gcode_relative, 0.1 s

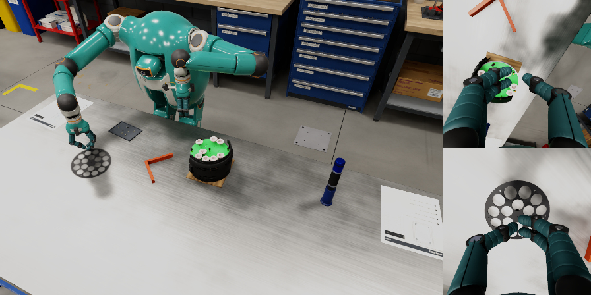R 557 -95 95, -1 0 -100, -64 77 0, 0, tips 0 -7 139, 12 10 143, -12 10 142. L 336 301 252, 0 0 -100, -95 -31 -1, 18, tips 0 18 145, 12 -17 146, -12 -17 146. Base. Camera 1238 871 1007, -68 -31 -67, -41 91 -1

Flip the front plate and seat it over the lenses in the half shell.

T1 G91 G1 X0.6 Y0.4 Z0.0 A0.0 B0.0 C0.0 S24.3
T2 G91 G1 X0.0 Y0.0 Z0.0 A0.0 B0.0 C0.0 S17.2
